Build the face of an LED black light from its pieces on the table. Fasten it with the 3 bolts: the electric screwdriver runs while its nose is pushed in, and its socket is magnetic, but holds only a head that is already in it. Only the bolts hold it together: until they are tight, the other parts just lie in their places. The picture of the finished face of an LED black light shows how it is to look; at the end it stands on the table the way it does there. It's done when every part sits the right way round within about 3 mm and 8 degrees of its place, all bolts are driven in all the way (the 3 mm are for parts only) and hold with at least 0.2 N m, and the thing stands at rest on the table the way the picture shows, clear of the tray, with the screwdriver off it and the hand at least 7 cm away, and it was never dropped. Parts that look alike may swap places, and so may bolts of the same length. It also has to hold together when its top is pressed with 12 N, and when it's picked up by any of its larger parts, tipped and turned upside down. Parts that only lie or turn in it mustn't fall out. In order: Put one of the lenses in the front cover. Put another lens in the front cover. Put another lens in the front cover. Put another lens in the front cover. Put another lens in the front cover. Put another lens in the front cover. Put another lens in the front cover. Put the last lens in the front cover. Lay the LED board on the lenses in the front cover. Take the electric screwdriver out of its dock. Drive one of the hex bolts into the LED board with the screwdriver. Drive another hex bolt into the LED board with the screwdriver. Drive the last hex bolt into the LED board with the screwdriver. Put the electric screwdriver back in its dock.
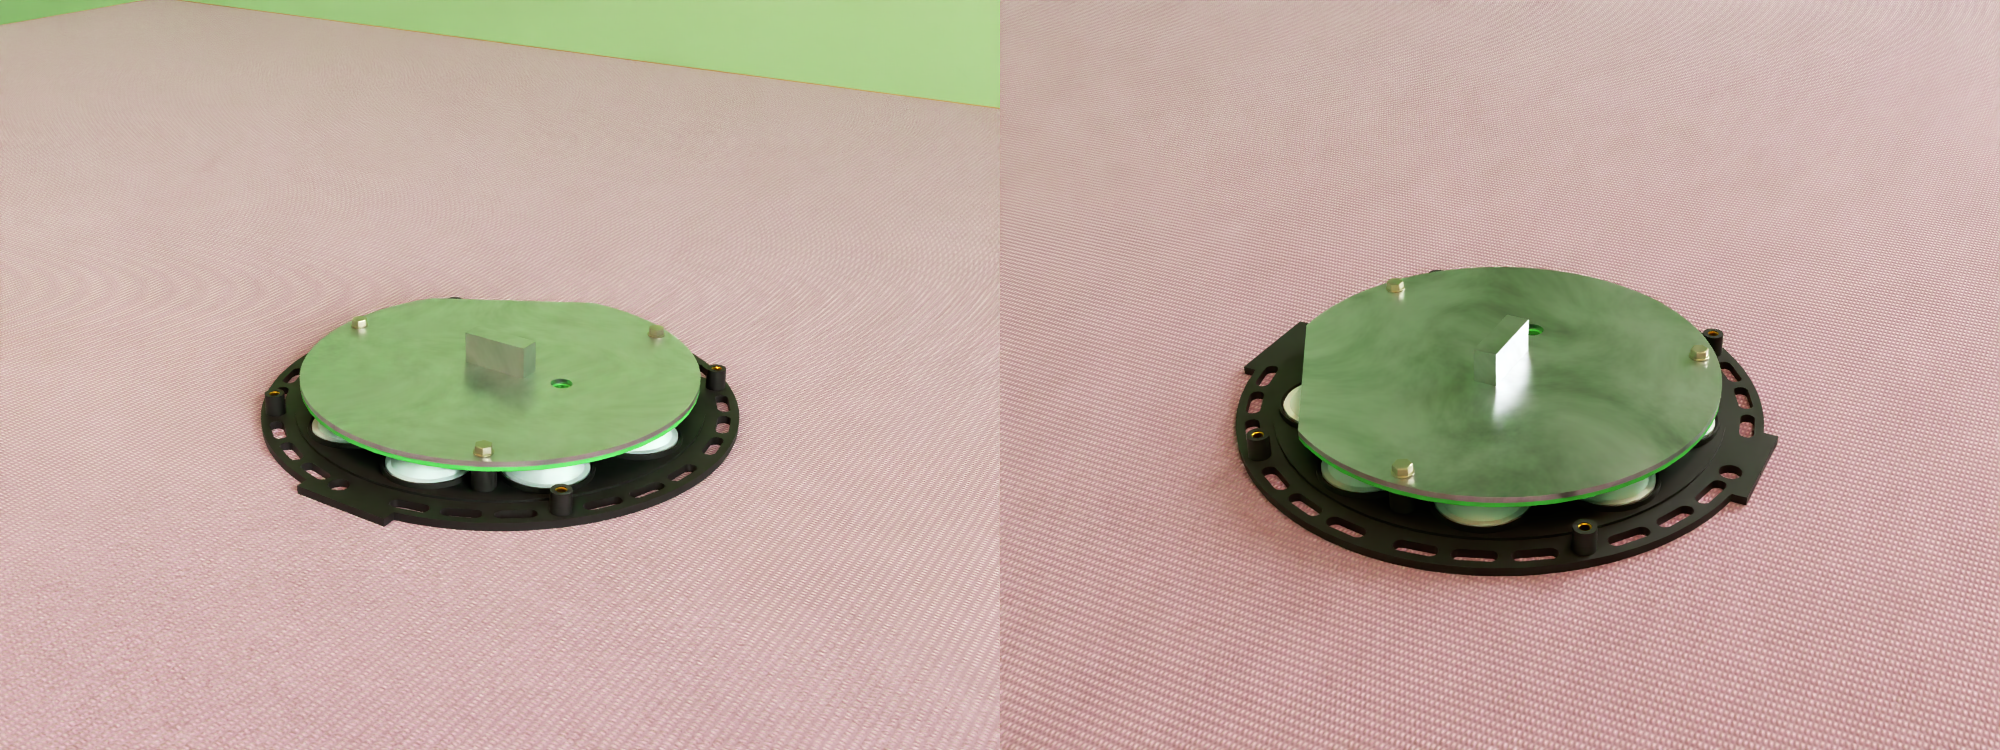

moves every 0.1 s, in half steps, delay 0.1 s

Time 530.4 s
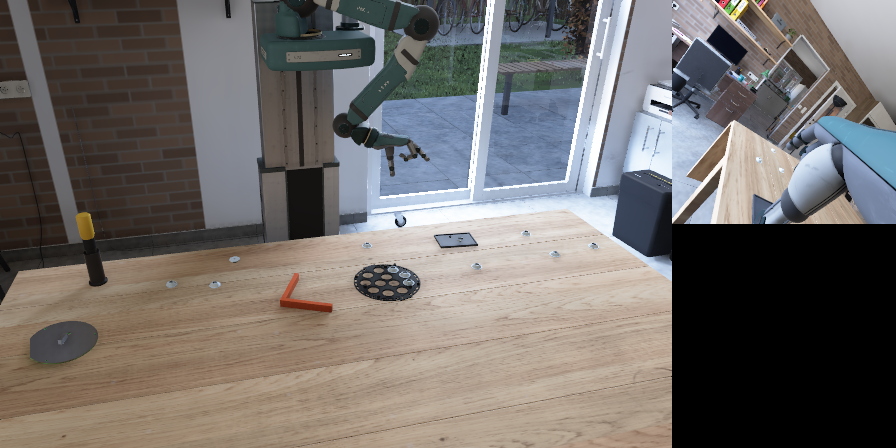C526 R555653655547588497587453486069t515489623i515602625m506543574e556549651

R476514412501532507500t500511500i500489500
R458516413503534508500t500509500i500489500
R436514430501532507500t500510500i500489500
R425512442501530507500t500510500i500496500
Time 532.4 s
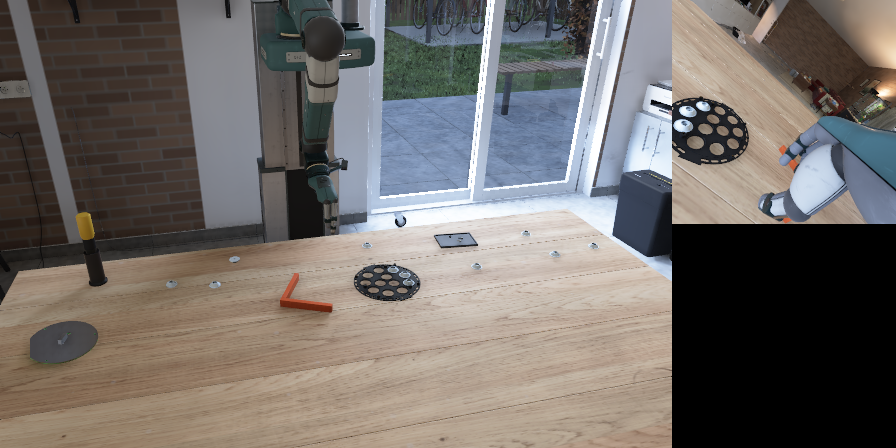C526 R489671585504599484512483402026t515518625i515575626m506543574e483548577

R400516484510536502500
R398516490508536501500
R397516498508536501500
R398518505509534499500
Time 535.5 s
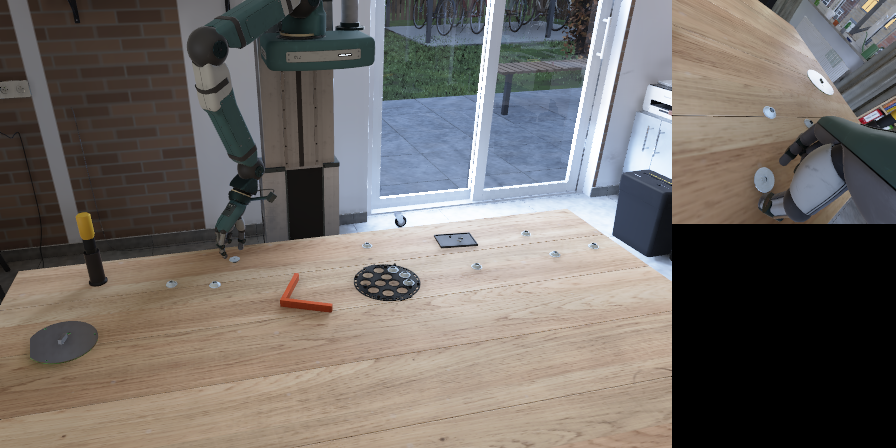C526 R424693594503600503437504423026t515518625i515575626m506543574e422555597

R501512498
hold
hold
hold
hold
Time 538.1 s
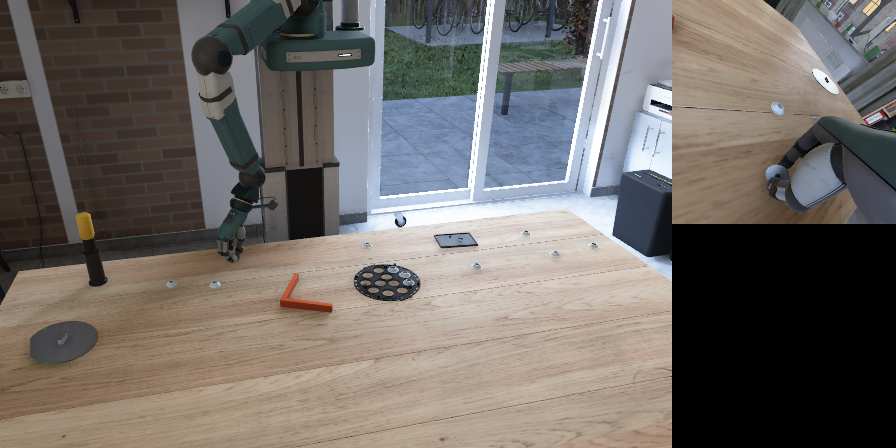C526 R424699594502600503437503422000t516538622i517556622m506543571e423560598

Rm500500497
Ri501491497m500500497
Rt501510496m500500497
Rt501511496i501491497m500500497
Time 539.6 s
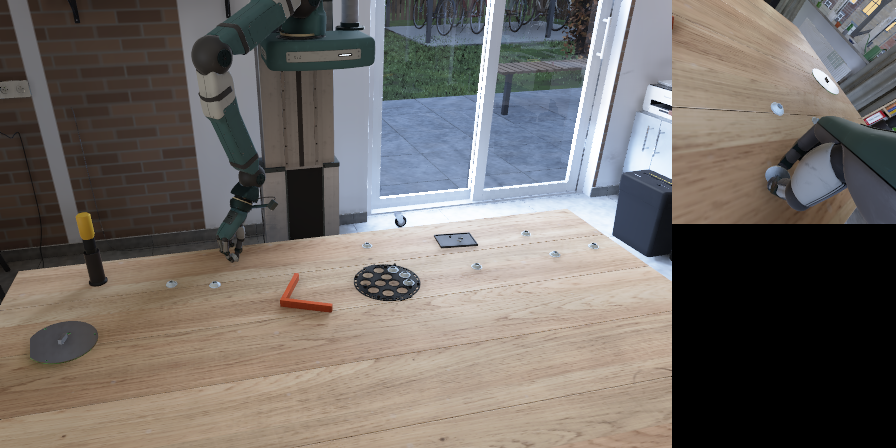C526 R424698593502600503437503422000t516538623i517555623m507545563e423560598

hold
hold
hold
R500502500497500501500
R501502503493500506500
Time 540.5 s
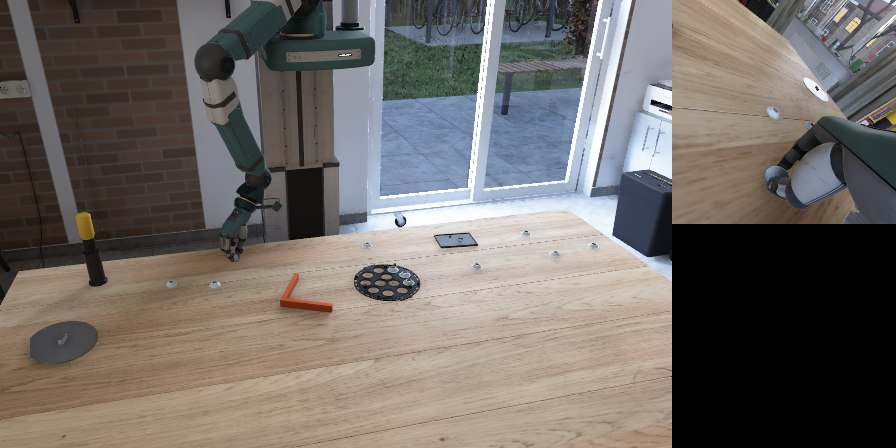C526 R425698594492599490438487423000t516538623i517555623m507545563e425567600

R506500507474500521500
R506502507473500523500
R507502509474500521500t502515495i502487495
R508504508474500520500
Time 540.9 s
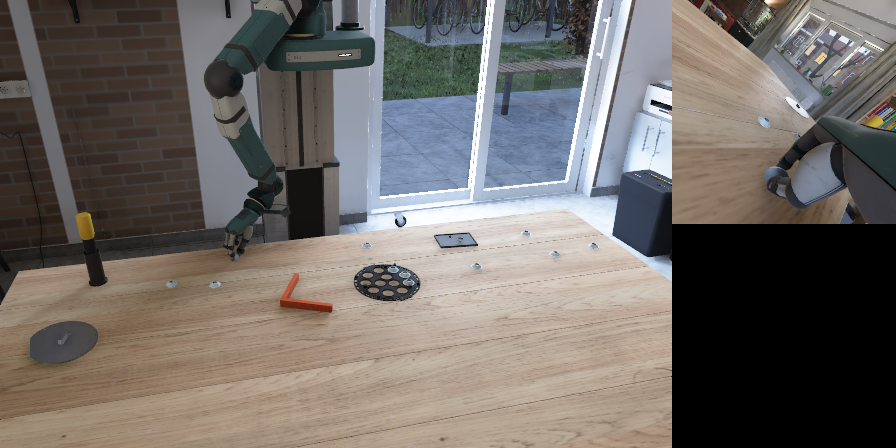C526 R425698594478594473441466427000t516539623i517554624m507545563e428575604

R506504507478500517500
R504504506484500513500t502514495i501488495
R503502503490500509500t501508497i500493497
R503500503t500501500i500498500
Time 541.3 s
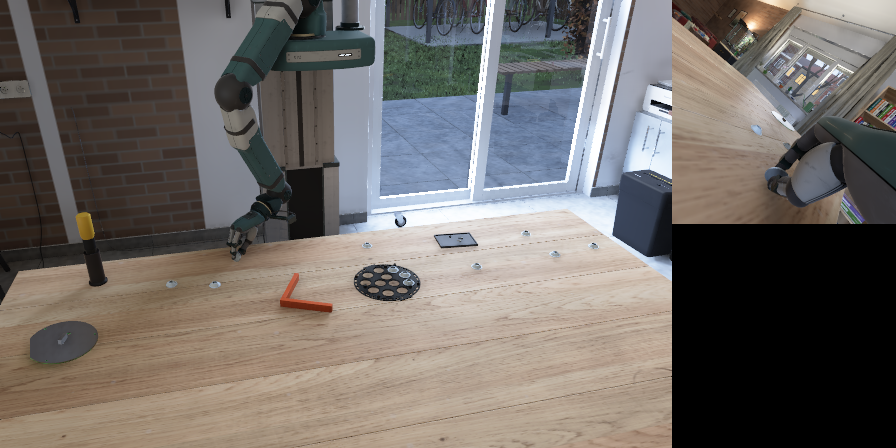C526 R426698595468586460446449433000t515539623i517555624m507545563e432586610

R503500503t500498500i501501500
R502500505t500496500i500503500
R504498506t500499500i500500499
R504496506t500497500i500501500
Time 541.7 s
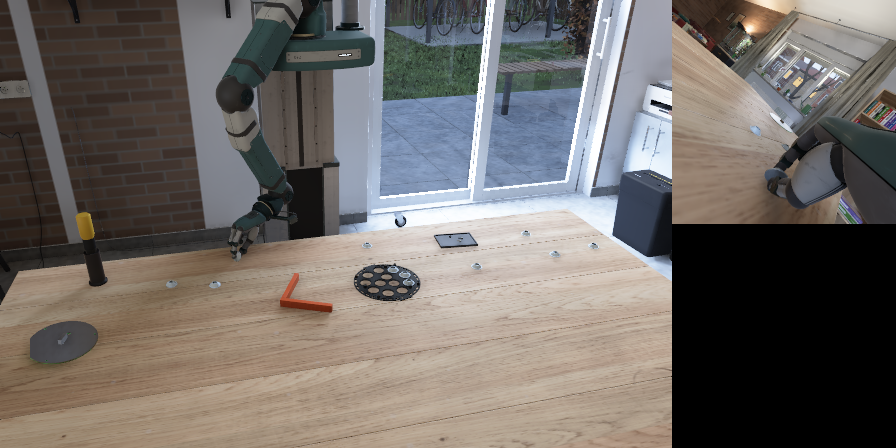C526 R427697596468586460446449433000t515537623i517557624m507545563e433587610

R505496504t500487501i500510501m500500502
R506496507t500487501i499514501m500497504
R508496508i498511501m500498507
R507496509t500485501i498509500m500499507
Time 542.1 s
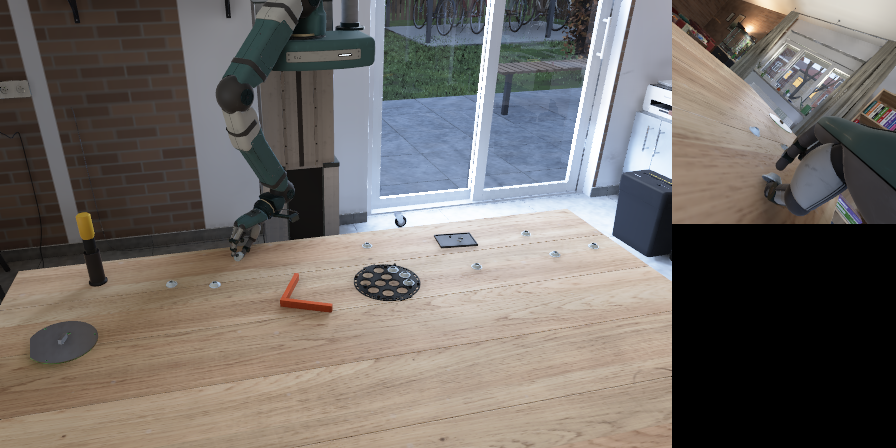C526 R428696597468586460446448433011t515530623i517568625m507543566e433586610

R507494509t500484501i499507500m500500506
R506488507t500484500m500501504
R503482503t500486500m500501503
R500474500t500491500
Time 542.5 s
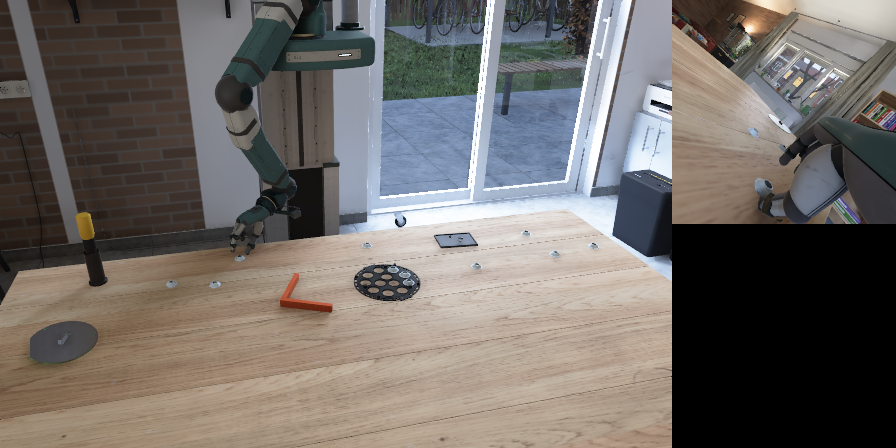C526 R429694599468586460446449433030t515515624i515576625m507543573e432586609

R500474500t500502500
R498484499t500506500
Rt500507500
hold
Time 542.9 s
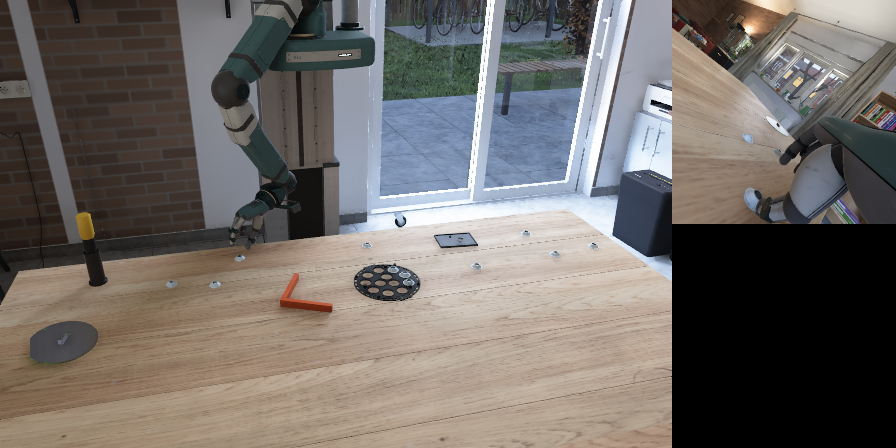C526 R429690599468586460446449433030t515515624i515576625m507544574e430582607

hold
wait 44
R500496500
R500486500
R500480500
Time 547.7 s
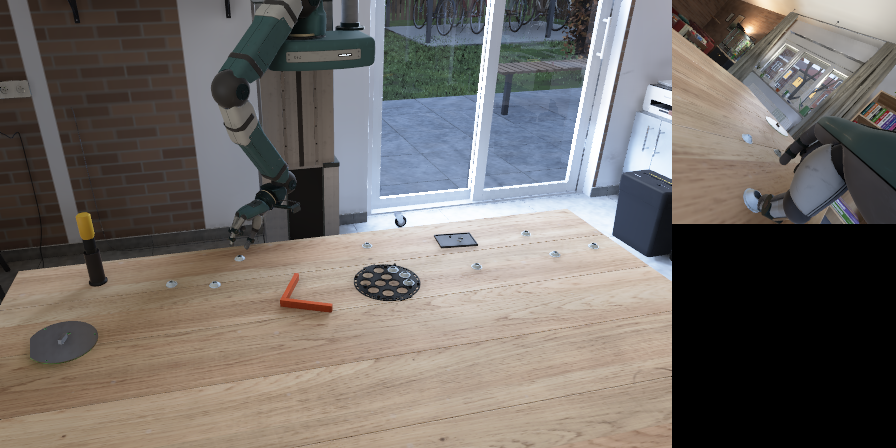C526 R429689599468586460446449433028t516517624i515576625m507544574e430582607

R500486500
hold
hold
hold
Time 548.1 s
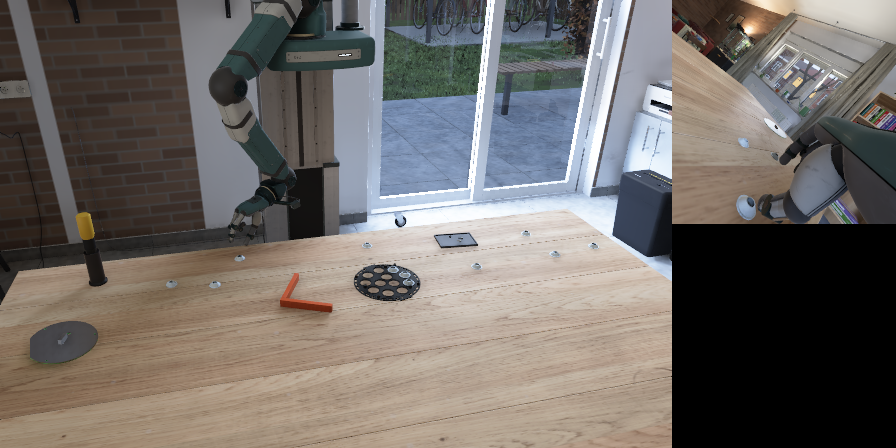C526 R429687599468586460446448433028t516517624i515576625m507544574e430580606

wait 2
Rt499496501i499506501
Rt499486502i499516502
Rt500477500i500522500
Rt501476498i501522497
hold
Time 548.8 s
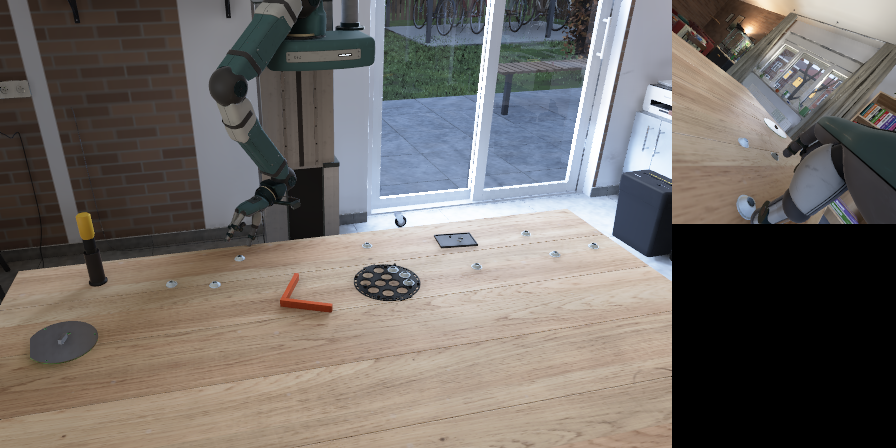C526 R429687599468586460446448433061t515496625i515599626m507544574e430580606

Rt500492498
hold
hold
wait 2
R500492500t500515501i500490501
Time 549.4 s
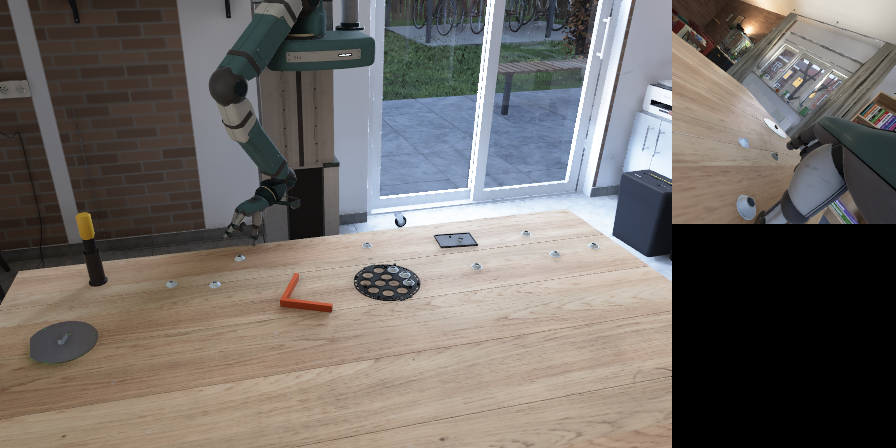C526 R429687599468586460446448433072t515488623i516606624m507544574e430580606

R500476500501500498500t500516500i500489502
R497476497507500494500t500514497i500487500
R495498496516500487500t500510492i500487491
R494520493523500481500t500512484i499488487
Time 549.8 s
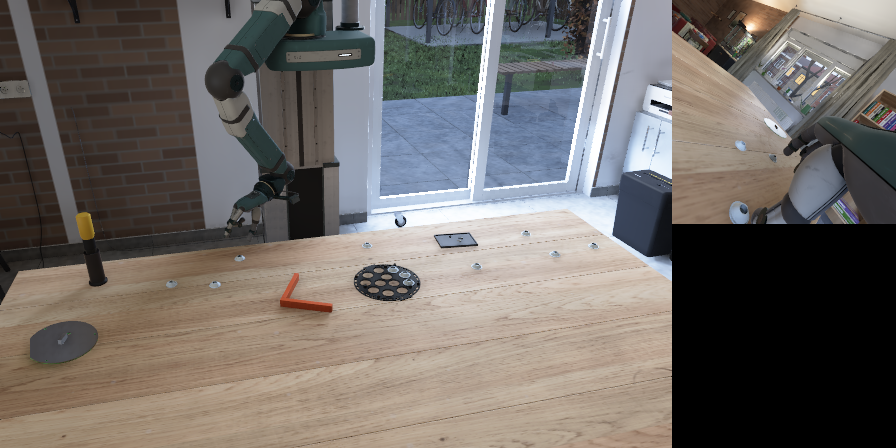C526 R428684599472589465444455431045t516506621i516588624m507544574e427574603

R492528492526500479500t500510486i500489484
R492530494529500477500t500510490i501491490
R492530494530500476500t500504499i501496499m500500499
R493530495527500477500t501513497i502489496m500500497
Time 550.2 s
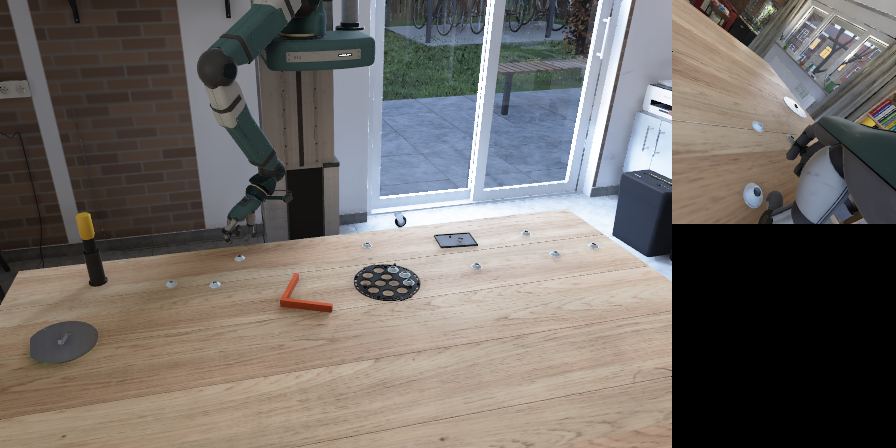C526 R427691598487598485438480424026t516519607i516575609m507544574e424566600

R495530496526500479500t502520493i503481491
R495532496520500483500t500499499i500500498m500500501
R497534497513500490500t500492501
R499528497507500494500
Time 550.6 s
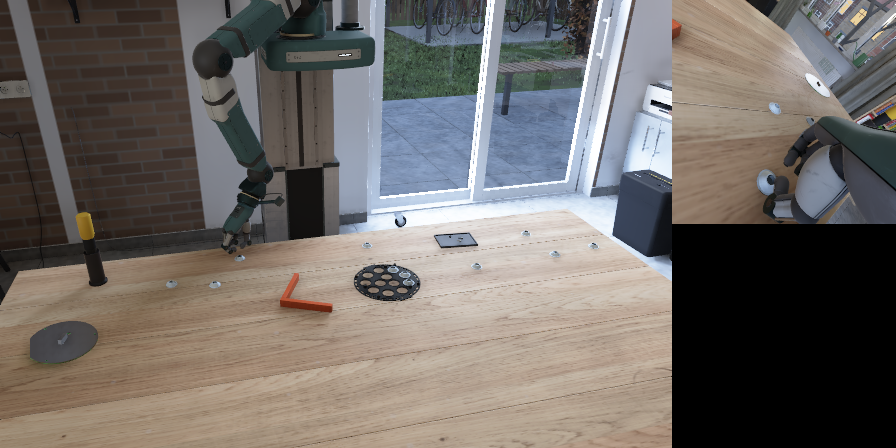C526 R427698598499600499436499423017t517525605i517570606m507544573e423563599

hold
R500502500
hold
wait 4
R500504500
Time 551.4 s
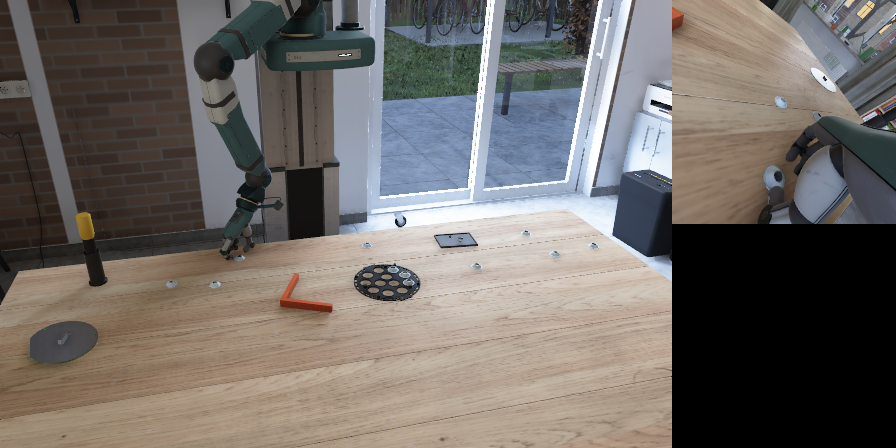C526 R427700598501600500436501423023t517521606i517573607m507544574e424564599

R499512502
R499518502
R499516502
R499510502
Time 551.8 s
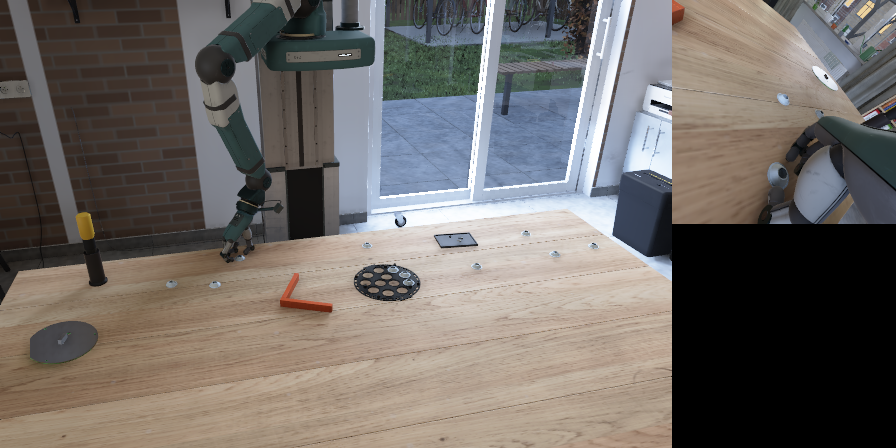C526 R427703598500600500436501423023t517521606i517573607m507544574e424567601

hold
R501504503500500500500i500501501
Rt500502500i500498501
Ri500499501
Rt500504500i500497500m500500498
Rt500506499i501495499m500500497
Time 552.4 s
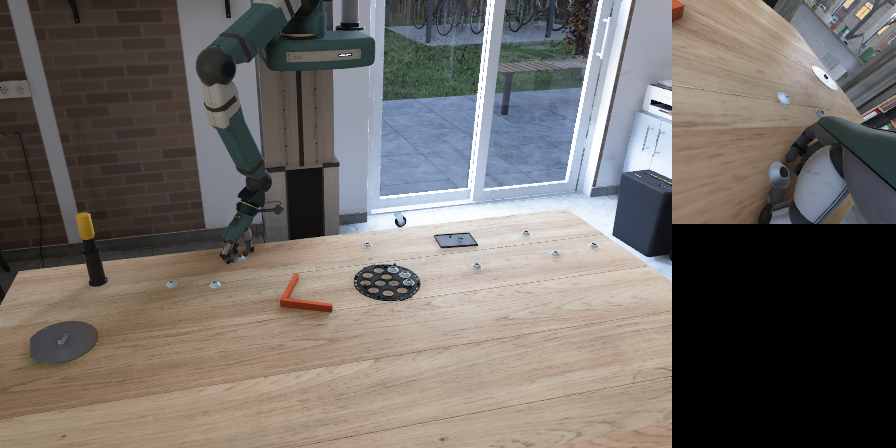C526 R427703598500600500436500423021t517522606i517572607m507544573e424567601

Rm500500497
Rt500505500i500496500m500500497
Ri500497500m500500497
R500500500t500503500m500500497
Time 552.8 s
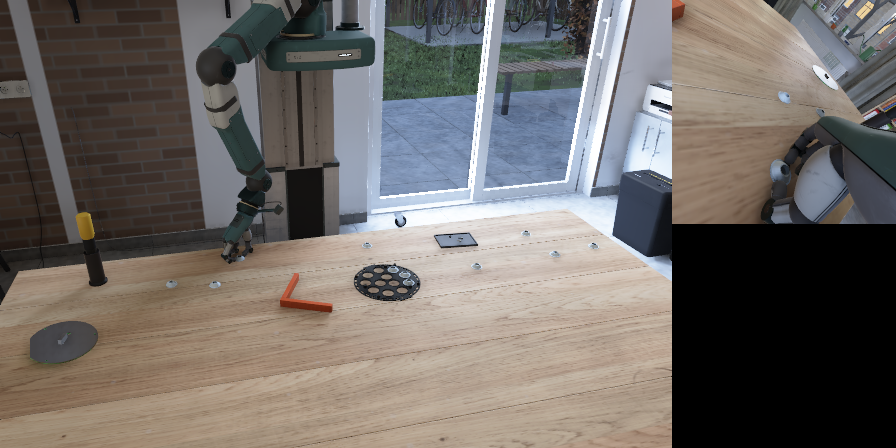C526 R427703598500600500436500423014t517527605i517567606m507544570e424567601

R500496500t501504499i501497499m500500497
R500492500t501505499i501496499m500500497
R502488501i501495499m500500497
R500482500m500500497
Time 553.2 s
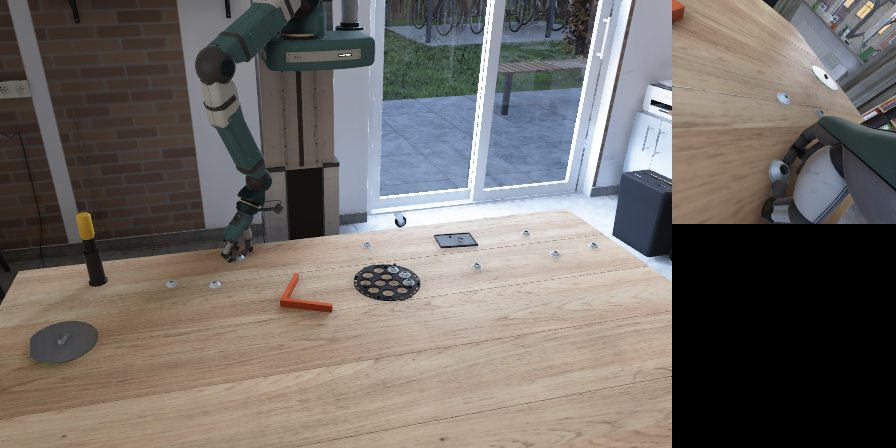C526 R427702598500600500436500423013t517527606i518567607m507544566e424566600

R500480500t500505498
R500480500t500506498i500494498m500501498
R500480500
R500488500i501494498
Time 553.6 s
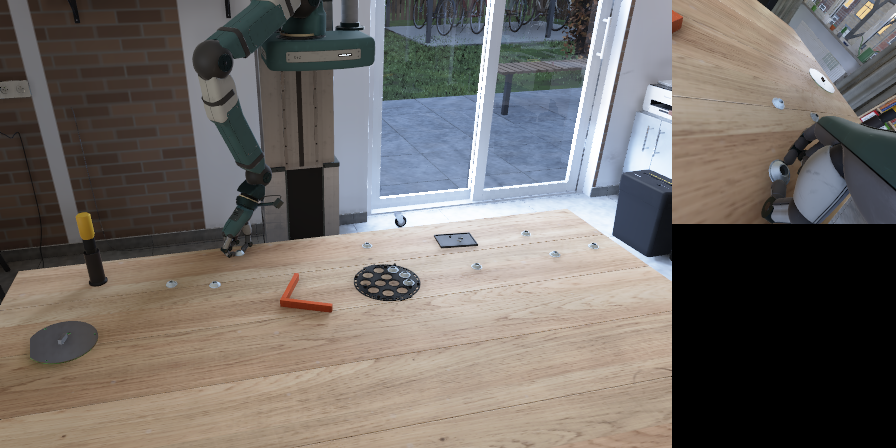C526 R427697598500600500436500423013t517528606i517567607m507545563e423562599

hold
hold
hold
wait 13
R500492500
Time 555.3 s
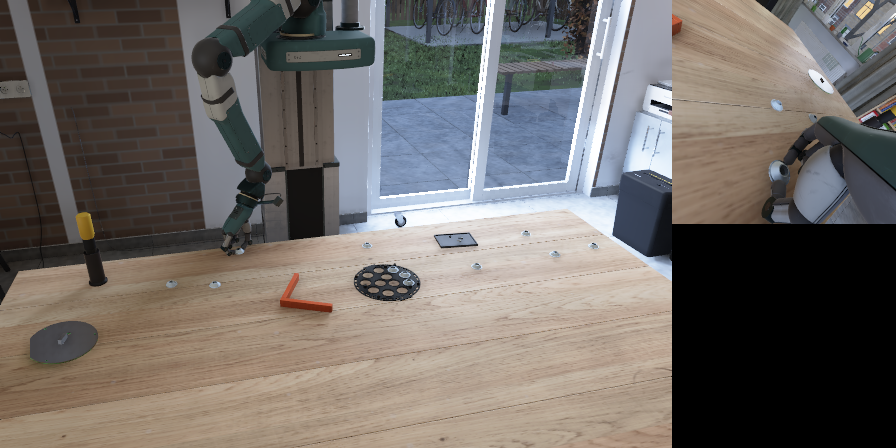C526 R427697598500600500436500423014t517528606i517567607m507545563e423562599

R503474497500498500500
R508458490500494500500
R525450478501484503500
R541454465500476504500
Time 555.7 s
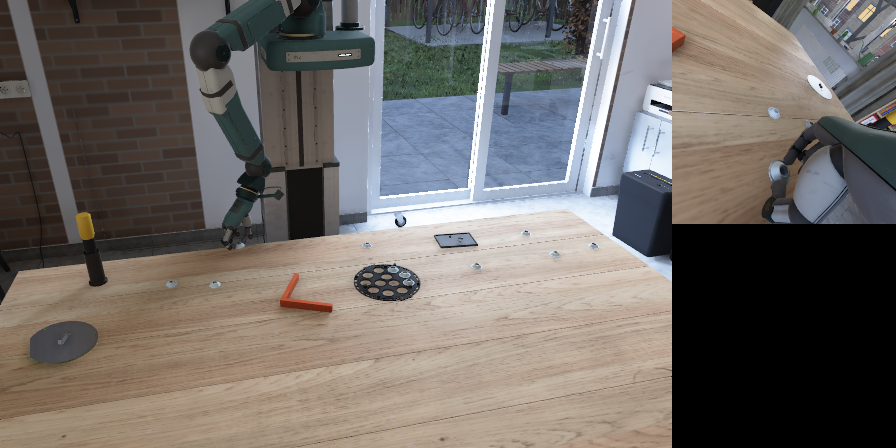C526 R428691597500600500439500421014t517528607i517567607m507545563e423557597

R554474455500470504500
R560492449502466505500
R566498452502464505500
R569498455502464505500
